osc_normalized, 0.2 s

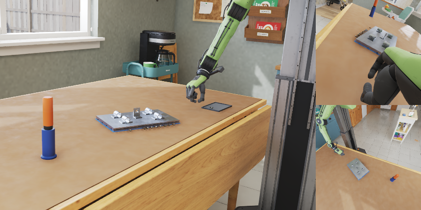R 87 -436 39, 15 20 -97, 95 -29 9, 4, tips 18 33 107, 18 61 108, 7 43 74, -10 40 66. Base. Camera 1614 367 466, -80 -54 -25, -57 82 5

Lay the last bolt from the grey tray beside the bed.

[-0.252, -0.037, -0.022, 0.037, 0.097, -0.081, 0.92, 0.000, 0.000, 0.000, 0.000, 0.000, 0.000, 0.000, 0.000, 0.000, 0.000, 0.000, 0.000, 0.000, 0.000, 0.000]
